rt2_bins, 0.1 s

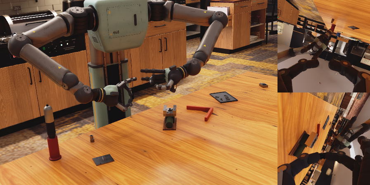R 451 -161 139, -1 96 -27, -42 25 87, 9, tips 0 -16 129, 23 78 145, 0 10 130, -23 78 145. L 461 -55 175, -2 -99 -17, 97 2 -23, 17, tips 0 18 129, 23 -102 129, 0 -17 130, -23 -103 129. Base. Camera 1766 -872 660, -82 47 -32, 51 86 -6

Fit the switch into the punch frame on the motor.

0 127 131 133 140 149 125 255 128 128 128 128 128 128 128 128 128 128 128 128 125 118 128 119 115 128 220 128 128 128 128 128 128 128 128 128 128 128 128 128 128 128
